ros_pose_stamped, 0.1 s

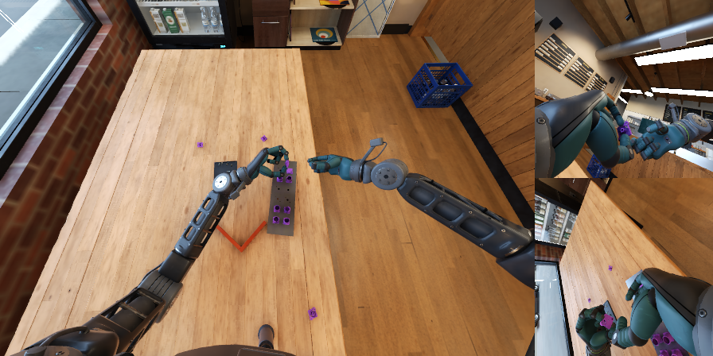R 522 -82 180, -10 99 -12, 66 -3 -75, 20, tips 16 23 106, 17 71 107, 6 43 74, -10 40 66. L 519 -26 174, 6 -99 -11, -77 2 -64, 9, tips 17 -30 107, 19 -62 108, 6 -45 63, -10 -43 56. Base. Head 7 65. Camera 220 7 687, 42 5 -91, 12 -99 0
right_pose: {position: {x: 0.5215, y: -0.0824, z: 0.1802}, orientation: {x: -0.689, y: -0.295, z: -0.199, w: 0.632}}
right_gripper: {position: 0.0196}
right_thumb: {thumb_x: 0.0164, thumb_y: 0.0225, thumb_z: 0.1062}
right_index: {index_x: 0.0170, index_y: 0.0711, index_z: 0.1075}
right_middle: {middle_x: 0.0065, middle_y: 0.0432, middle_z: 0.0739}
right_ring: {ring_x: -0.0101, ring_y: 0.0402, ring_z: 0.0659}
left_pose: {position: {x: 0.5186, y: -0.0263, z: 0.1736}, orientation: {x: 0.335, y: -0.665, z: 0.614, w: 0.261}}
left_gripper: {position: 0.0085}
left_thumb: {thumb_x: 0.0173, thumb_y: -0.0298, thumb_z: 0.1069}
left_index: {index_x: 0.0185, index_y: -0.0620, index_z: 0.1075}
left_middle: {middle_x: 0.0064, middle_y: -0.0447, middle_z: 0.0627}
left_ring: {ring_x: -0.0100, ring_y: -0.0431, ring_z: 0.0556}
base: {forward: 0.0000, left: 0.0000, turn_left: 0.000}
head: {pan: 0.123, tilt: 1.135}

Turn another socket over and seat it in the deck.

right_pose: {position: {x: 0.5196, y: -0.0579, z: 0.1797}, orientation: {x: -0.677, y: -0.277, z: -0.206, w: 0.650}}
right_gripper: {position: 0.0195}
right_thumb: {thumb_x: 0.0163, thumb_y: 0.0224, thumb_z: 0.1062}
right_index: {index_x: 0.0168, index_y: 0.0705, index_z: 0.1074}
right_middle: {middle_x: 0.0065, middle_y: 0.0432, middle_z: 0.0740}
right_ring: {ring_x: -0.0101, ring_y: 0.0402, ring_z: 0.0660}
left_pose: {position: {x: 0.5210, y: -0.0346, z: 0.1770}, orientation: {x: 0.319, y: -0.625, z: 0.656, w: 0.276}}
left_gripper: {position: 0.0000}
left_thumb: {thumb_x: 0.0176, thumb_y: -0.0315, thumb_z: 0.1049}
left_index: {index_x: 0.0191, index_y: -0.0578, index_z: 0.1060}
left_middle: {middle_x: 0.0065, middle_y: -0.0444, middle_z: 0.0633}
left_ring: {ring_x: -0.0100, ring_y: -0.0432, ring_z: 0.0555}
